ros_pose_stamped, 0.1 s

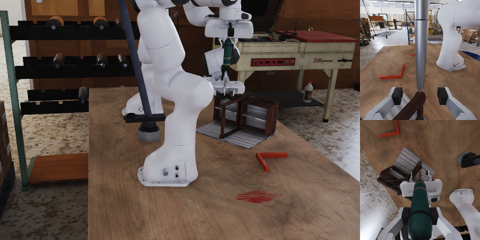R 329 -52 426, 0 0 -100, -97 26 -1, 30. L 332 -42 213, -18 -97 -14, -98 18 0, 56. Camera -230 -1581 674, 22 91 -34, 98 -22 3
right_pose: {position: {x: 0.3290, y: -0.0516, z: 0.4264}, orientation: {x: -0.609, y: 0.793, z: -0.003, w: 0.000}}
right_gripper: {position: 0.0304}
left_pose: {position: {x: 0.3323, y: -0.0418, z: 0.2131}, orientation: {x: 0.485, y: -0.577, z: 0.420, w: 0.505}}
left_gripper: {position: 0.0558}

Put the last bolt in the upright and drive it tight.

right_pose: {position: {x: 0.3301, y: -0.0536, z: 0.4224}, orientation: {x: -0.609, y: 0.793, z: -0.003, w: 0.001}}
right_gripper: {position: 0.0003}
left_pose: {position: {x: 0.3323, y: -0.0417, z: 0.2129}, orientation: {x: 0.485, y: -0.577, z: 0.420, w: 0.505}}
